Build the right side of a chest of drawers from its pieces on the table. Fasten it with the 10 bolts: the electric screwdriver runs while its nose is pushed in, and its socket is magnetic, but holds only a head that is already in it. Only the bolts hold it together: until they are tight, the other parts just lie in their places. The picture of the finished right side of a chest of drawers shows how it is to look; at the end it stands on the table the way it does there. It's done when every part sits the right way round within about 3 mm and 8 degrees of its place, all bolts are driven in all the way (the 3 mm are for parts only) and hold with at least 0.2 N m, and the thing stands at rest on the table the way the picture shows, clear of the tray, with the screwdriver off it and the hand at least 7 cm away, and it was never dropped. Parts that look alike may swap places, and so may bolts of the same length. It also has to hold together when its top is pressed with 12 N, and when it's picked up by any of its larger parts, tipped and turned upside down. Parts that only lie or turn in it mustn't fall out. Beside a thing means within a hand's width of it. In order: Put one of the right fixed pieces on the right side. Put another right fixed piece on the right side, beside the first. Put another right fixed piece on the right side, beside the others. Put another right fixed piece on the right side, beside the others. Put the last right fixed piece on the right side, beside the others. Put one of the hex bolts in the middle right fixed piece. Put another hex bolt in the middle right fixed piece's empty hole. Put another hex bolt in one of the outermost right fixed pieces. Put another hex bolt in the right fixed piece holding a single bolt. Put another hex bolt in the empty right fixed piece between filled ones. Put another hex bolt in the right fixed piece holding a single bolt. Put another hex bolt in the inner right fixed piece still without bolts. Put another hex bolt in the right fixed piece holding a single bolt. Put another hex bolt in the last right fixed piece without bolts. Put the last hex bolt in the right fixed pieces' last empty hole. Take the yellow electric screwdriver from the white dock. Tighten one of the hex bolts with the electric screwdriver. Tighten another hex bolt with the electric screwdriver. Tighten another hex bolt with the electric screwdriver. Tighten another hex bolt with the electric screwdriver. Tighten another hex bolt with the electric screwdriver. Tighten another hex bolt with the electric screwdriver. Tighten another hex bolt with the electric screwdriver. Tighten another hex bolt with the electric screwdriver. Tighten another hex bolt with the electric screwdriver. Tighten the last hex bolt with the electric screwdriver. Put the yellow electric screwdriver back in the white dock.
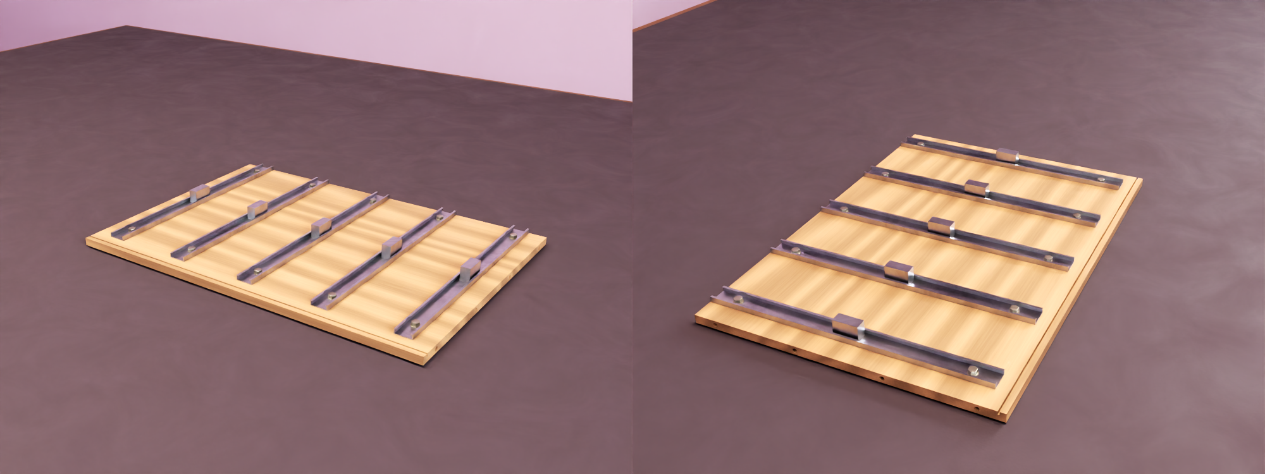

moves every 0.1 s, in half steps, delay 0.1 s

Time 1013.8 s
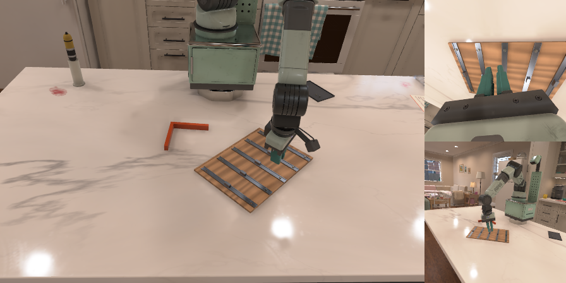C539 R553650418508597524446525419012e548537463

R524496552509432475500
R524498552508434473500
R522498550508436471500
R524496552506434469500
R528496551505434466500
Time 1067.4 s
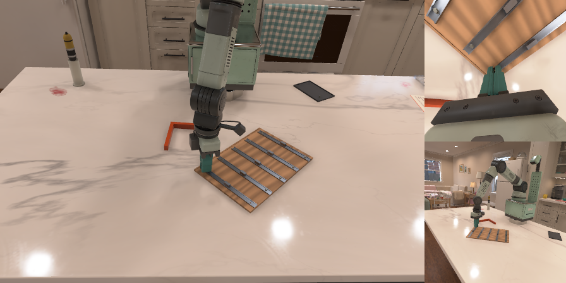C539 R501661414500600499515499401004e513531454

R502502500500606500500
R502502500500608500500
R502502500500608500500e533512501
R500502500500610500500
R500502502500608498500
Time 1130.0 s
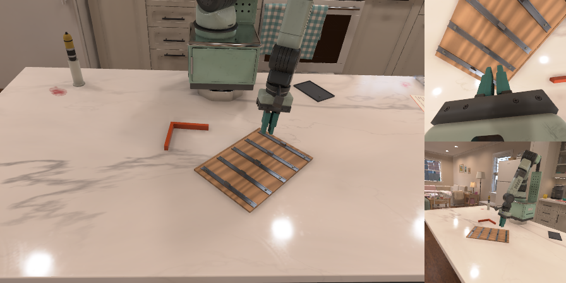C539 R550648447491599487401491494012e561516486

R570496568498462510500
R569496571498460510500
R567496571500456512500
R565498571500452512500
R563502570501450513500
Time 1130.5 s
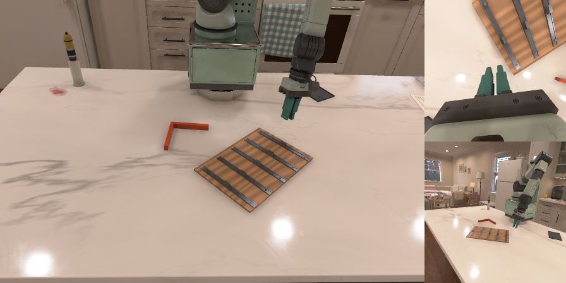C539 R567647464488598482410482461012e576516510

R561506572501448515500
R560506574503444517500
R562506576504442519500
R560504576504440519500
R560504578504436519500
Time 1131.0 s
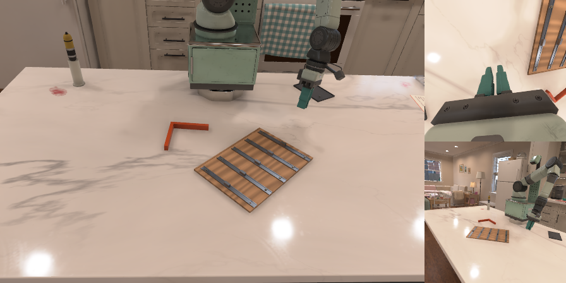C539 R586648486483596476450471418012e585522538

R551504570506436522500
R551504570507434524500
R549508569507434524500e497514546
R547512569508434522500e497506524
R545514567510434522500e500506510
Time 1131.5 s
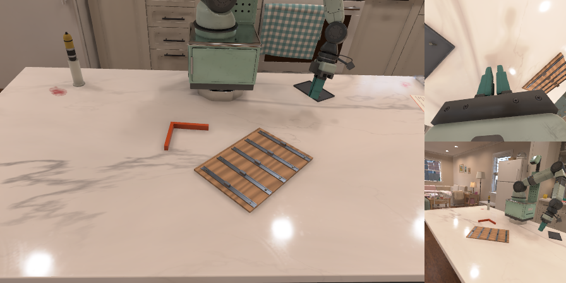C539 R600650506480593470513473405012e585527558

R542516564511436525500e504510501
R536516561511436527500e506514501
R533516558509438524500e508516500
R530516553510446522500
R526514542509458518500
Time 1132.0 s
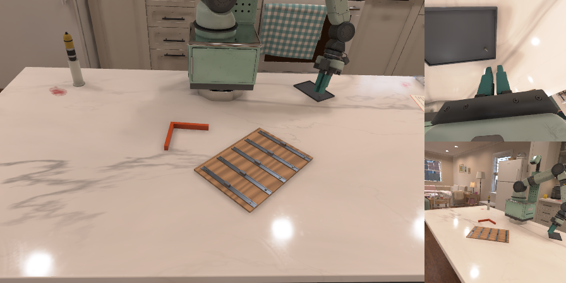C539 R611654522477591466569491429012e586530560

R519512528505470513500
R509508516503482507500
R503504507502492502500
hold
hold
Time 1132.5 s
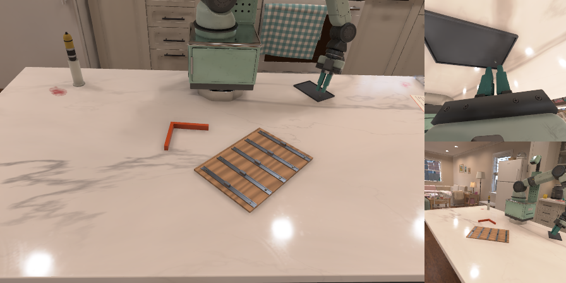C539 R614656528476591465583500444012e588533561

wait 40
R500502498
R500504498
R499508496
R499514496
R499516496
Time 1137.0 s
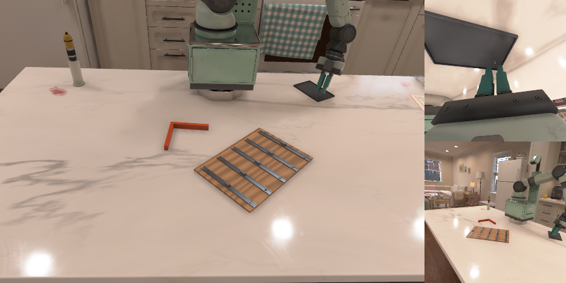C539 R614658527477591465583500444012e588534561

R498514498
R498512498
R500512500
R500508500
hold
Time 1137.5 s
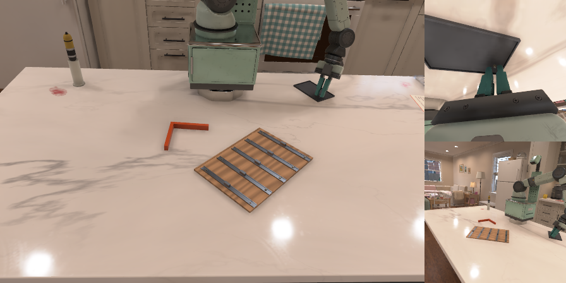C539 R614661527476591465583500444012e589537561

hold
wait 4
R502500500500502500496
hold
R500500500
hold
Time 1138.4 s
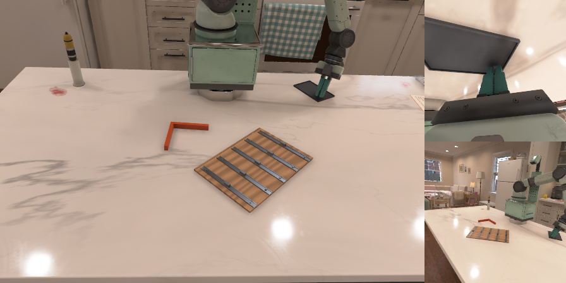C539 R614661527476591465582500443007e590538561

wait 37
R500496500
R500494500
R500494500
R500496500
R500500500
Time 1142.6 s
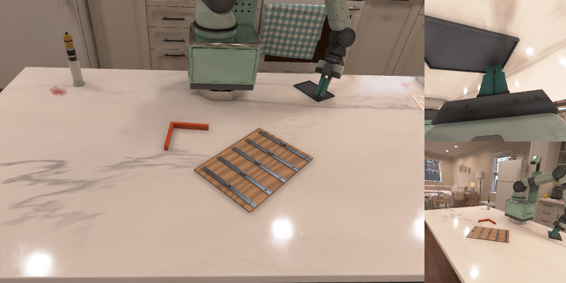C539 R614660527476591465582500443007e589537561

R500502500
R500504500
R500506500500500500509
hold
hold
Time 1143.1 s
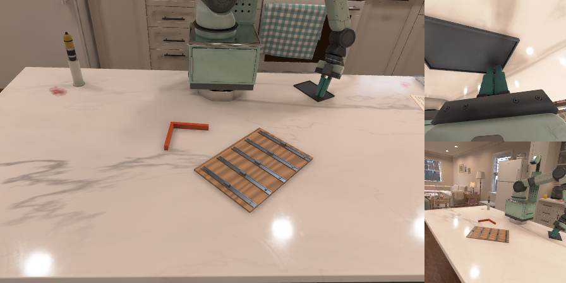C539 R614661527476591465582500443011e589537561

hold
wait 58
R500498500
R500494500
R500488500498500502500
R500482500493498505500e497494505
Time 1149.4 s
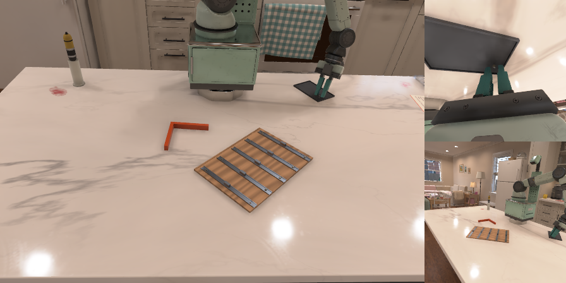C539 R614661527476591465582500443016e589537561

R502484500493498505500e499494494
Re503492476
Re505492464
Re506492460
R500494500493500505496e506504483
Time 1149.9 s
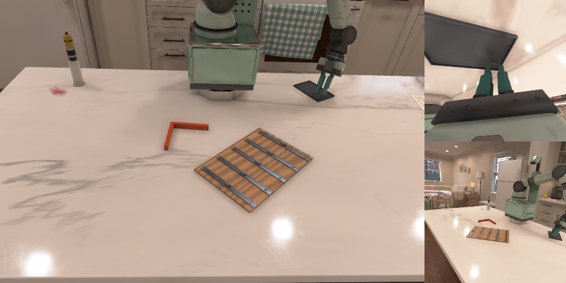C539 R615658527474589462583500444016e589535557

R502488502479498514500
R501486506467496522500
R503490507462496525500e510562541
R503496505467496520500e513558517
R501500504476498516500
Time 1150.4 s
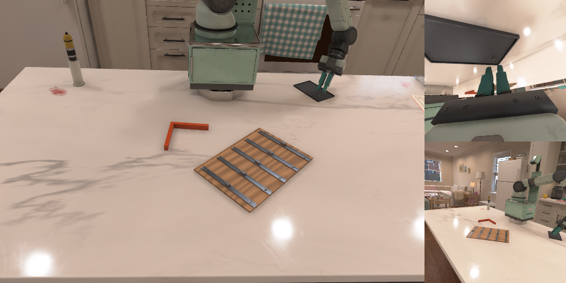C539 R615655528464575444584500446012e591543561

R500500502486498509500
hold
hold
hold
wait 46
R500504500
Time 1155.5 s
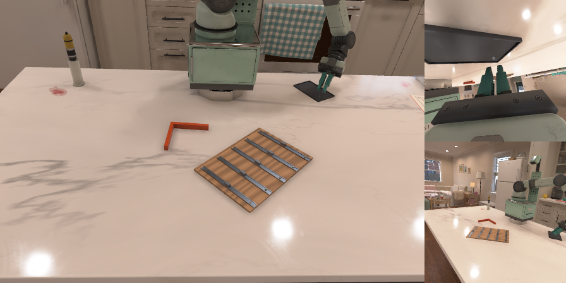C539 R615655528460564435585500447012e592550564

R500506498
R499510496500502500500
R499512496
R497516495500502500500
R497516495500502500500e506512489
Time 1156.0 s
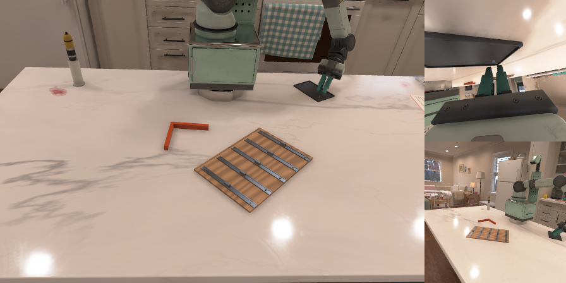C539 R615657528459564435584500446012e593552563

R497514495
R498510498
hold
R502502500
hold
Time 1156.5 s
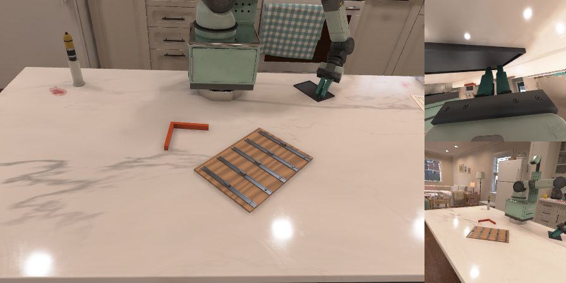C539 R614660527458564436584500446012e594555562

hold
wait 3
R500500500500500500496
hold
hold
hold
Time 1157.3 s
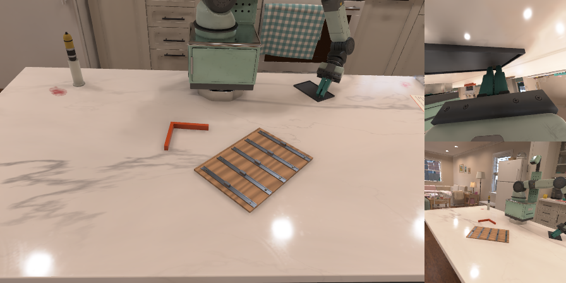C539 R615660527458564436584500446007e594555562

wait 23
R500500500502500500500
R500496500506498501500
R502492500514494503500
R504492499524490505500
R507492495535486507500
R507492495545480509500
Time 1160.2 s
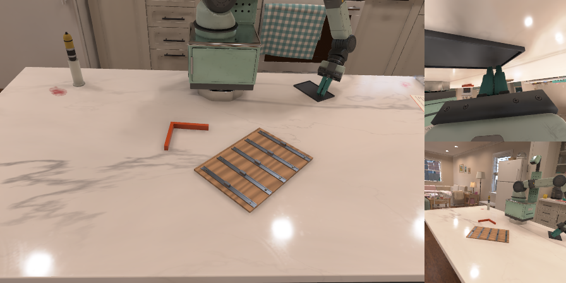C539 R615659527460570441586507450007e594550558

R509494496553474509500
R511500494558470506500
R511504496559468502500
R511504496559466500500
R513504497558464498500
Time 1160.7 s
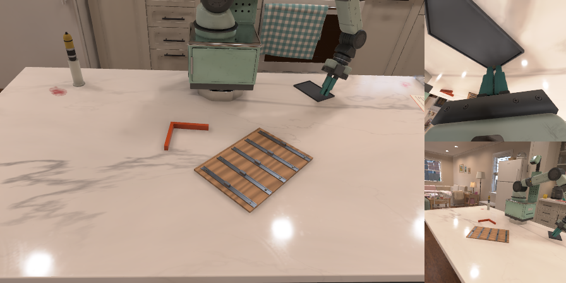C539 R618658525467590471594530483007e593538535

R513504497558462494500
R511504498557462489500
R511506498556462487500e467526375
R508508500550466486500
R506508499540472486500
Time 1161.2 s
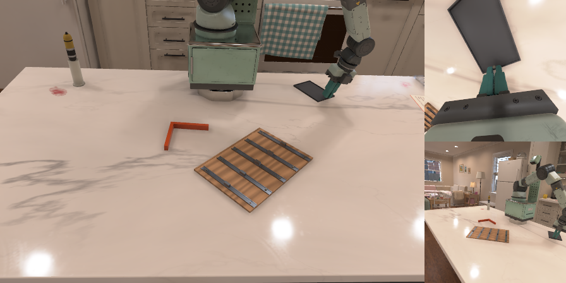C539 R621659525477597511593519531007e586539504

R504508501529480488500
R502512498520486492500
R502512498513492495500
R502508500507496497500
R500504500504498499500
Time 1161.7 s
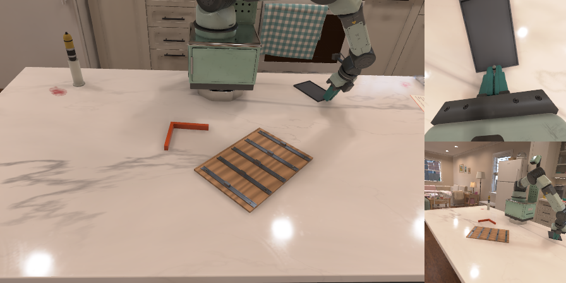C539 R622662525483593532587499549007e580547488

hold
R500500500500500500506
hold
hold
hold
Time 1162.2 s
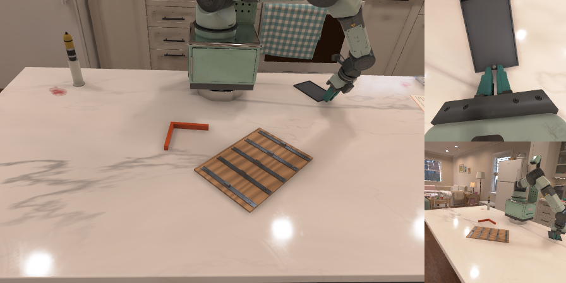C539 R622662525483593533586498550013e580548487

hold
hold
hold
hold
hold
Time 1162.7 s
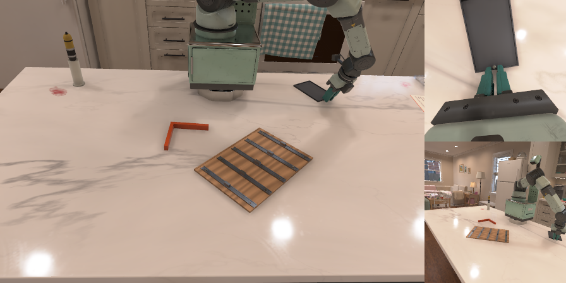C539 R622662525483593533586498550013e580548487

hold
hold
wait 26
R500500500498496498500
R500500500493490496500
R500498502489484494500
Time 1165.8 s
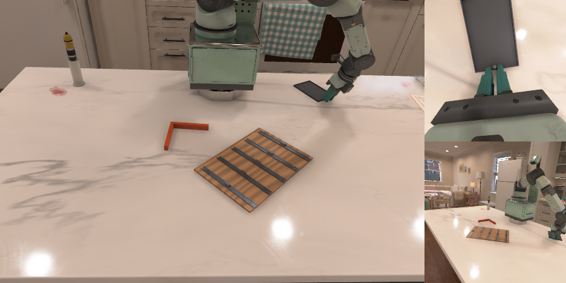C539 R622663525483593532585498552013e580548487

R500498502488480491500
R498498502486476489500
R499494504484474489500
R497494505484474487500
R497496505485474485500e507468536
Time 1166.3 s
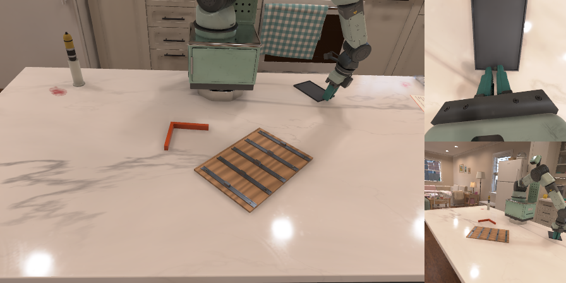C539 R622662525487598516572499569013e583541495

R497498504484474487500
R497498504486476487500
R498498502490478488500
R498498502492480488500
R498500502494488491500
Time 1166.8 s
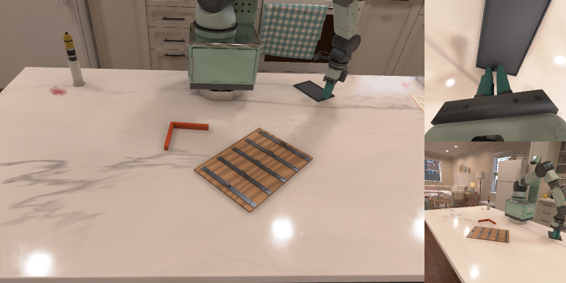C539 R621661526498600502555499584013e584533505

hold
hold
R500500500
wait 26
R500500500500498500487
hold
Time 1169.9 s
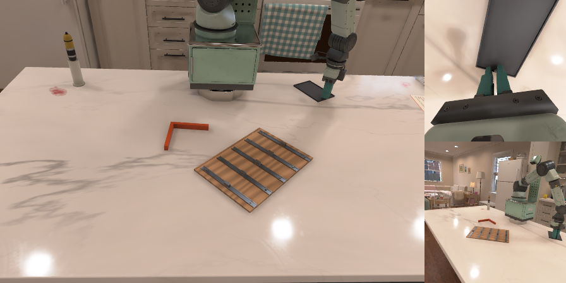C539 R621661527501600500552499585013e585531509

R500500500500500500500
hold
hold
hold
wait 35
R498494500
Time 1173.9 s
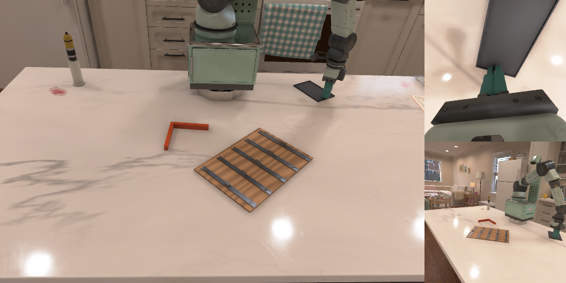C539 R621661527501600500552499586004e585531509

R496488499500498500500
R490480488500488500500
R483474474500474500500
R474472456500458500500
R467474440500446502500
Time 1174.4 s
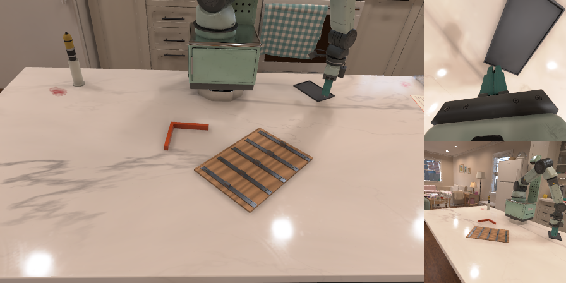C539 R618656523501600500539499592004e582527506

R460478426500434500500
R455482421500428500500
R449484420500428500500
R444486415500428502500e431494420
R443488413500428500500
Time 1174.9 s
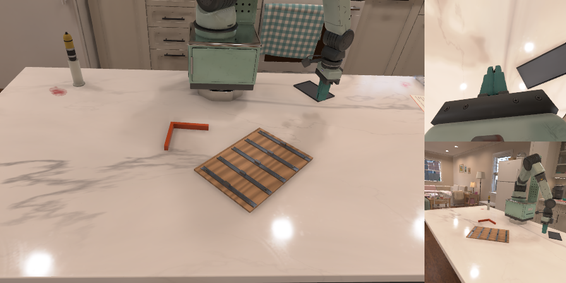C539 R606651502501600500477500597004e568523488

R442488415500430500500
R444490415500434500500
R443494409500436500500
R439498410500440500500
R434500407498442500500
